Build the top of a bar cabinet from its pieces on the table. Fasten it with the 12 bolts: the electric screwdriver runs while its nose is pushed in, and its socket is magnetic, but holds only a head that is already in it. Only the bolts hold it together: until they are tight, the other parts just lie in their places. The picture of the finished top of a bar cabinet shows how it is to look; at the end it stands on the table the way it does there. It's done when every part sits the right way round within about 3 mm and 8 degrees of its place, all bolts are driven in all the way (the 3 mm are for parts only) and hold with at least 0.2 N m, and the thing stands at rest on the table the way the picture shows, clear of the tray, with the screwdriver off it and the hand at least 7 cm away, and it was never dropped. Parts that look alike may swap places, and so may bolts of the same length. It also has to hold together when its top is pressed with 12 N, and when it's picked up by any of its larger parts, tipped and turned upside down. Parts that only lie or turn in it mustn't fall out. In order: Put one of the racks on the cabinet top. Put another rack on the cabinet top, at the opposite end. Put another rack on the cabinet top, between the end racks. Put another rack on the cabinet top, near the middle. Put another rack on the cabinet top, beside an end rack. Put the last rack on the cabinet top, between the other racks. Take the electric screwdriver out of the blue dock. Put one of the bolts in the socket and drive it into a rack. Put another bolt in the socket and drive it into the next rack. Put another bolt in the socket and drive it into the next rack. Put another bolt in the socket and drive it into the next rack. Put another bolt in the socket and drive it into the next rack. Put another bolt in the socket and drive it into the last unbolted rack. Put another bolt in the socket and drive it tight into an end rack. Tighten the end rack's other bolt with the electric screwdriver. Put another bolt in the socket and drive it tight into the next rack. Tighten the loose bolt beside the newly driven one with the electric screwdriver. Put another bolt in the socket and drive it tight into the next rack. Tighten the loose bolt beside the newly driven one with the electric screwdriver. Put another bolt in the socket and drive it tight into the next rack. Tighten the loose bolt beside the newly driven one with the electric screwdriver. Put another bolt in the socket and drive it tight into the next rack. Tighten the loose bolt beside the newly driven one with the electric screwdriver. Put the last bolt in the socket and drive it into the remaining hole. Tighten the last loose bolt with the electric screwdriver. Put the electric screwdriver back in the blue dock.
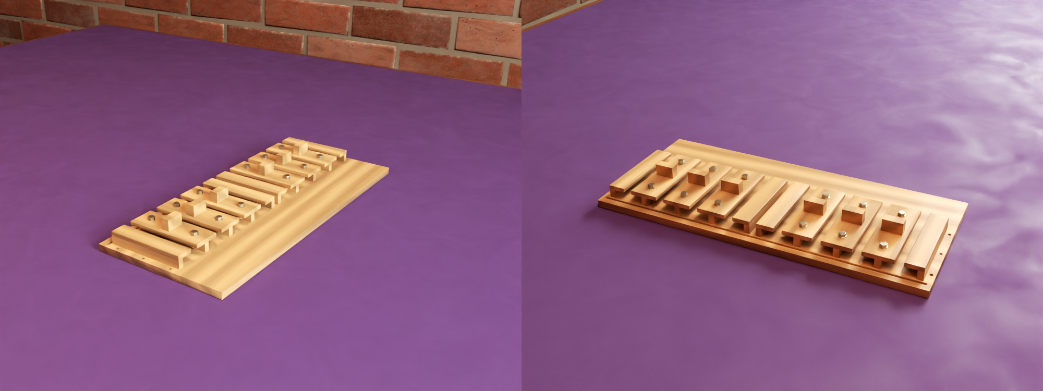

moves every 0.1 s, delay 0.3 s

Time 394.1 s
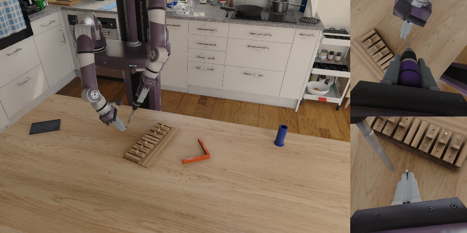C536 R432702510550587504510499401002e395596549 L455665519454589494476494597035e479558562

R451499508500500508500 L471502502495504511500
R456499507500500507500 L471505503496503510500
R464499506500499506500 L474507502496503509500
R473499504500499505500 L479507502497502507500
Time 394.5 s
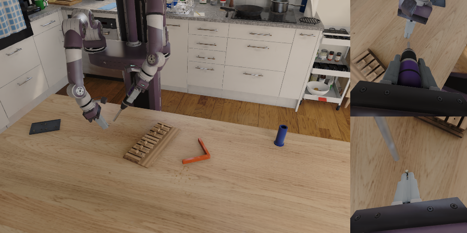C536 R410702513540592503510499401002e385591550 L443666519439579493484497599035e477562560

R482500503 L484507501498501504500
R489500503500500502500 L489506501499501502500
L492505501
L496502501
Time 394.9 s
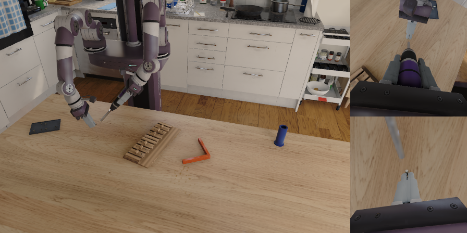C536 R396702515533594503511499401002e379590551 L432669520431572492488500599035e474568557

hold
hold
hold
L500499501500500501500
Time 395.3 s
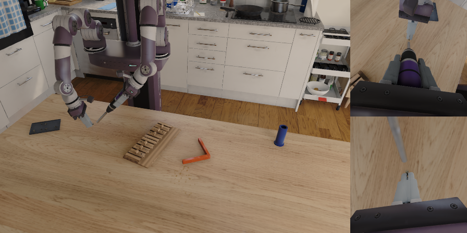C536 R394702516532595503511500401002e379589551 L429672519430571492489500599035e473569556

hold
hold
hold
hold
hold
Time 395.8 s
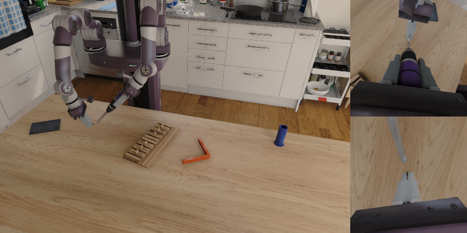C536 R394702515532595503511500401002e379589551 L429672519430571492489500599035e473569556

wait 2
L500498501
R500498501 L500497501
Le500503505
hold
Re500503504 Le501506509
Le501506510
Re500506507 Le501508511
Le501507510
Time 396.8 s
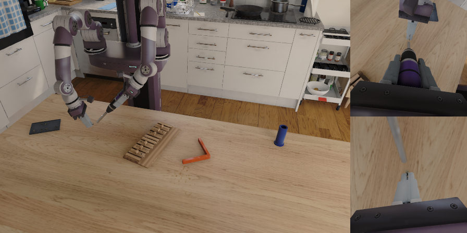C536 R394702515532595503511499401002e379590552 L429671519430571492489500599035e474570559

Re501507507 Le501508510
L500498500
R500500501e500506505 L500499501e501507506
R500500500 L500499500
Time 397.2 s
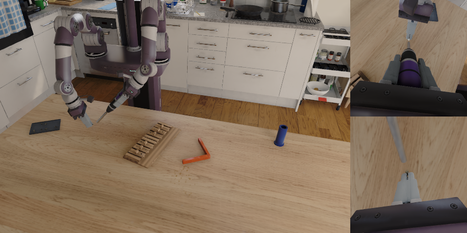C536 R394702515532595503511499401002e379592555 L429671519430571492489500599035e474573563

hold
hold
hold
hold
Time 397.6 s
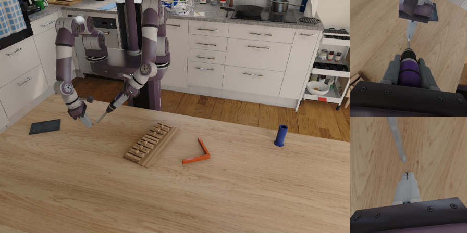C536 R394702515532595503511500401002e380593557 L429672519430571492489500599035e474575565

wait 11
R505498501
R512497502
R513496502
R508496502
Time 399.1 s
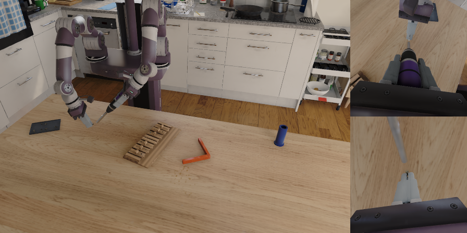C536 R395702515532595503511500401002e380593557 L429672519430571492489500599035e474575565

R503495502
R502495502
R503498502
R503500502
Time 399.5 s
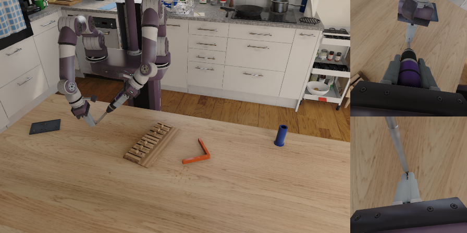C536 R399701516532595503511500401002e382592557 L429672519430571492489500599035e474575565

R501500503
R499498503
R498497502 L499498501
R498497501
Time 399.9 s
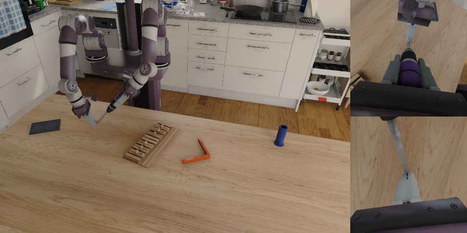C536 R400701516532595503511500401002e383592558 L430672519430571492489500599035e474575565

R499497499
R500498498
R502500498
R502501500
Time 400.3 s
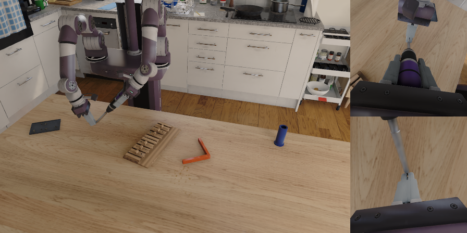C536 R399700516532595503511500401002e382591558 L429672519429570492489500599035e474575565

R502500502
R501499503
R499498503
R498497503
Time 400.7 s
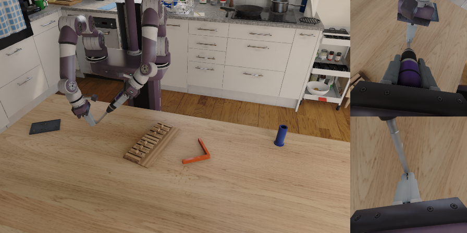C536 R399700516532595503511500401002e383592557 L429672519430571491488501599035e474575565

R499497501
R499498500
R500498500 L500499501495503499500
R501498500 L500499501490509499500
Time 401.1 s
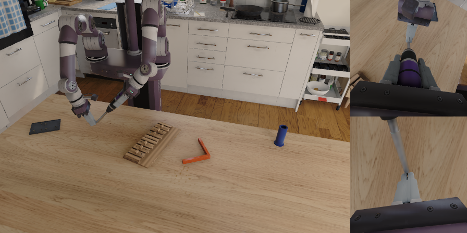C536 R399700516532595503511499401002e382591558 L429672519429570492489500599035e474575565

R502498501 L501499501487513498500
R501499501 L500499501486514498500e499500498
L500499501486514498500
L500499501486514498500
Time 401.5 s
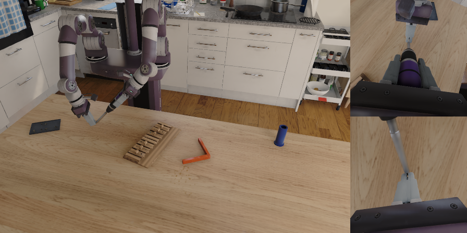C536 R399700516532595503511500401002e383591558 L429672519429570492497509600035e474576566

L500499501486514499500
L500498501486514498500
L500498501486514498500e499499497
L500498501486514498500
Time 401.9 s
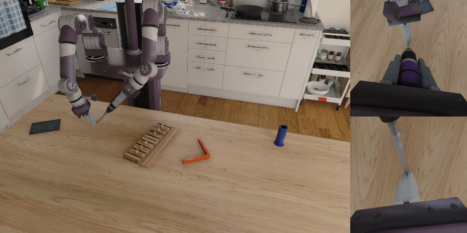C536 R399700516532595503511500401001e383591557 L429672519430570492518529594035e474576566

L500499501486514499500
L500499501486514499500
L500498501490510499500
hold
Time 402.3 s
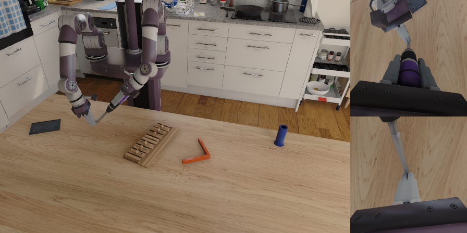C536 R399700516532595503511500401000e383591557 L429672519430571492538546580035e474576566

hold
hold
hold
hold
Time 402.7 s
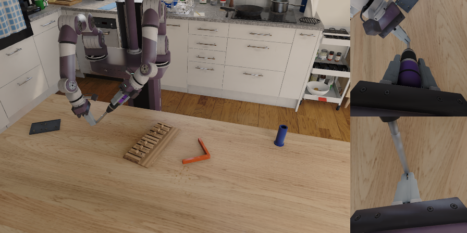C536 R399700516532595503511500401002e383591557 L429672519430571492547554570035e474576566

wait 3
R500500501499500500514
R500500501499500500509
hold
R498501502
R494504502
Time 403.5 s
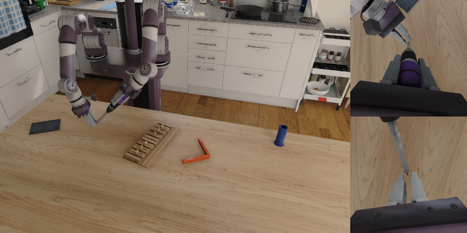C536 R399700516532595503511499401011e383591557 L429672519430571492547554570035e474576566

R486507503499497501500 L502497502501499500500
R477508505497493503500 L505497502502498499500
R466506508495488504503 L509496503504496497500e502491498
R458503511493484506500 L513495503506494496500
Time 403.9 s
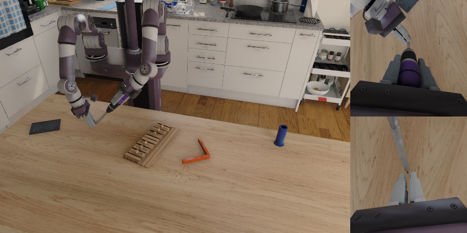C536 R397702516532595503513499401011e381592556 L430672519430571492547554570035e474576566

R453501513493481508495 L518493504508492495500
R452500515493480509500 L522493505509490493500e504485503
R452498515494479509500e481496513 L525491504510488492500
R451499514494479509500 L525492504510487492500e504485504
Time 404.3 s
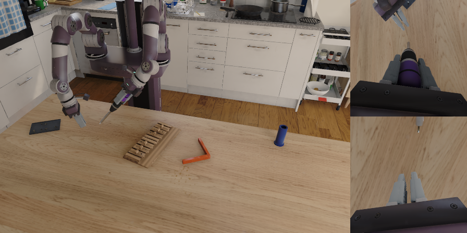C536 R380704520524597500534492406008e373590558 L435670520435575493543545578035e476572567

R450500514495479509500 L526493505510486491500
R449498513496479510500 L526491503510486491500
R450501515497479510500 L526495504510485491500
R452500515497479510500 L526494504509485491500
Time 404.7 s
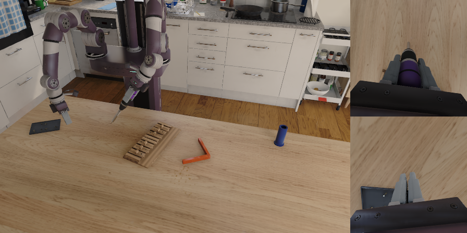C536 R359704526513599497562490422008e364588563 L446667521446584493532528591035e477565569

R455503515498482509500 L526493504508485491500e502494509
R458506513499486507500 L526494505508485491500
R463511511499491505500 L525495505507484491500
R469515508 L524495504506484491500
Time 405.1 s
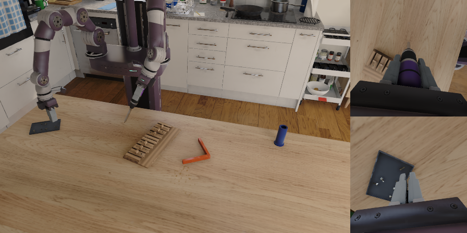C536 R339705531501600494582496444008e356588567 L457665523459591495514512598035e479561572

R478515506500498502500 L525496504506484491500
R486511504 L525496505506484491500
R493505503 L525496505505483490500
L525497504504483490500
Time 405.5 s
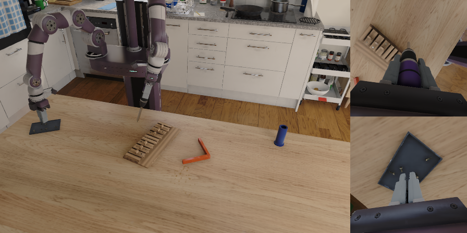C536 R326711535498600494587499451008e348594568 L467664525472596496491502600035e480559575

L524498503503484491500
L524499504503484491500e501502502
L523501504503485491500
L522503504502488493500
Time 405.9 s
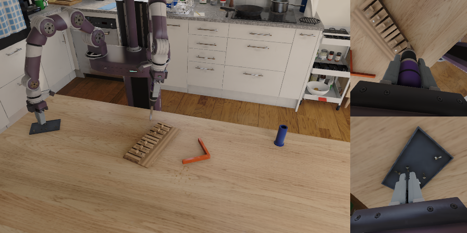C536 R324712535497600494587500451008e347595568 L478663526486599497468498595035e480557576

L519505503501491495500
L516506503500493496500
L511505503500496497500
L508504503
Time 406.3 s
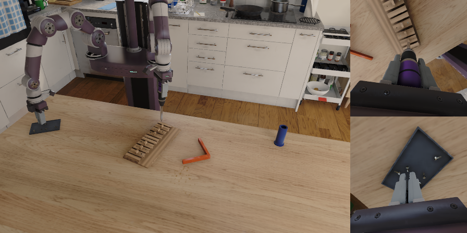C536 R324712535497600494587500451008e347595569 L487665527496600499451499587035e481558576

L504502502
hold
hold
hold
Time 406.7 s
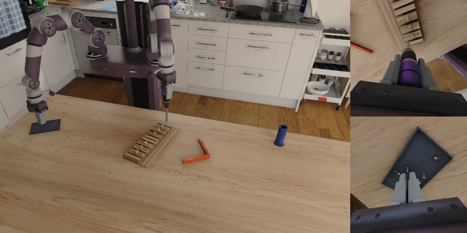C536 R324712535497600494587500451008e347595569 L490668528499600499448500585035e482559574

hold
L501498501
hold
hold
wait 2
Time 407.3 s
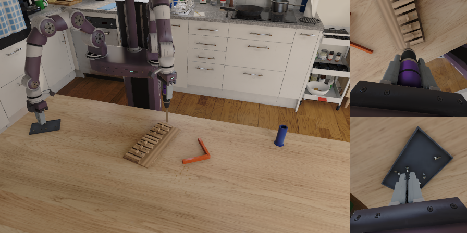C536 R324712535497600494587500451008e347595569 L490668528499600499448500585035e482559574

hold
hold
hold
hold
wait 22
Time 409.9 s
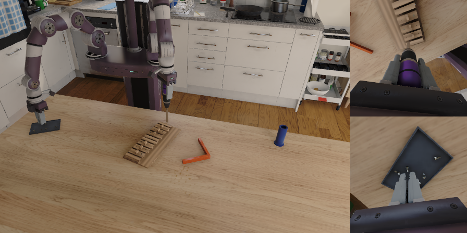C536 R324712535497600494587500451008e347595569 L490668528499600499448500585035e482559574

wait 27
R501501501500501500500 L499500500
R501502501500502500500 L499502498
R501503501500502500500 L498506495
R501504501500502500500 L498508494
R500505501500502500500 L498507495
R500505501499502500500 L498505496
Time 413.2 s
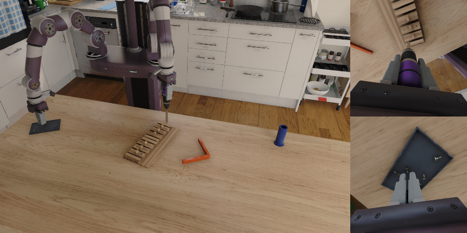C536 R324713535497600494586500450008e347596568 L490669527499600499448500585035e482560572

R500505501499502500500 L499503498
R500504501 L500503500
R500503501500501500500 L500502501
R500503501 L500501501
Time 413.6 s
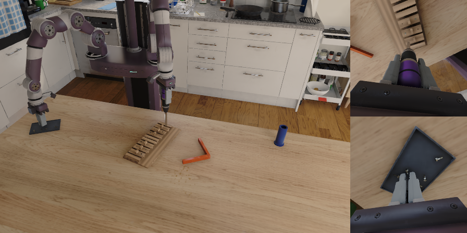C536 R324716535497600494585499447008e347598568 L489673524499600499448500585035e482562569

L500500501
R500501500 L500500501
hold
R500501501
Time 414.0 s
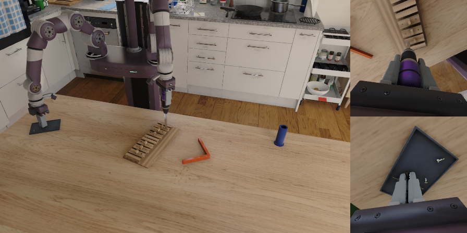C536 R324717536497600494584499446008e346599567 L489674524499600499448500585035e482562568

hold
hold
hold
hold
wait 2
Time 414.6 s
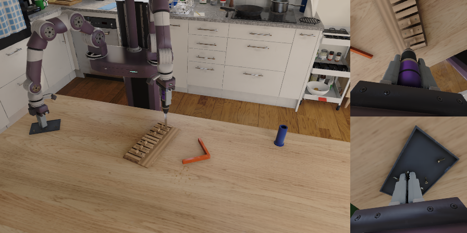C536 R324717535497600494584499446008e346600567 L489674524499600499448500585035e482562568

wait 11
L500499501
L500497500
hold
hold
hold
L500499500
L499500500
L499500500
L500500501
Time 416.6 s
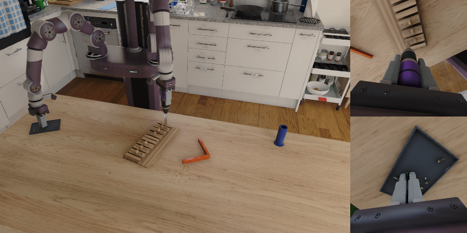C536 R324717535497600494584499446008e346600567 L489673524499600499448500585035e482562568

hold
hold
hold
hold
